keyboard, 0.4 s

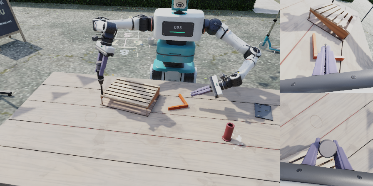R -235 639 1165, -28 94 -21, -59 0 80, 36. L 327 787 1155, -90 43 9, -14 -47 87, 2. Base. Camera 875, 0 56 83, 100 0 0

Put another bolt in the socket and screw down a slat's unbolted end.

R> x16 L> a77 r8 w18 k19 e8 j15 x1
